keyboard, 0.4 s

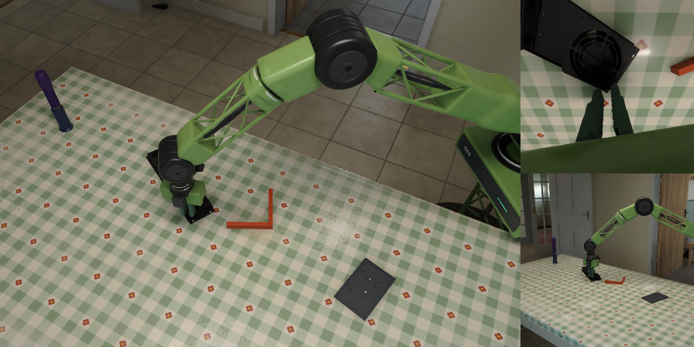R -203 1055 697, 0 100 0, 98 0 -21, 14. Base. Camera 1084, 0 78 63, 100 0 0

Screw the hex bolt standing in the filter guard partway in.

> f4 w1 x3
